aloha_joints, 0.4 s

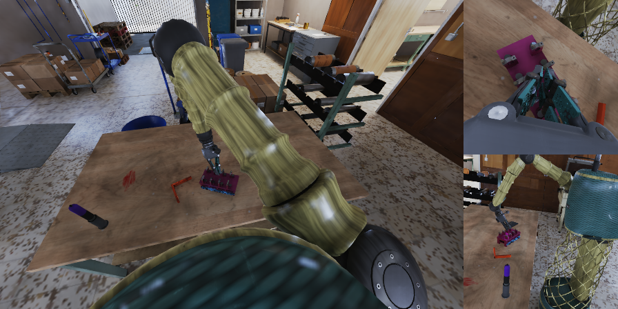R joints 117 -12 -9 96 15 -56 -14, 643 -207 900, -53 -4 -85, -7 100 0, 6. Torso joints 766. Base. Head -27 47. Camera 122 -37 1614, 61 -31 -73, -45 -89 0
[2.049, -0.204, -0.157, 1.667, 0.263, -0.974, -0.240, 0.06, 0.766, 0.000, 0.000, 0.000, -0.472, 0.819]

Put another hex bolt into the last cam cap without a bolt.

[2.035, -0.201, -0.148, 1.652, 0.253, -0.979, -0.234, 0.06, 0.766, 0.000, 0.000, 0.000, -0.471, 0.819]
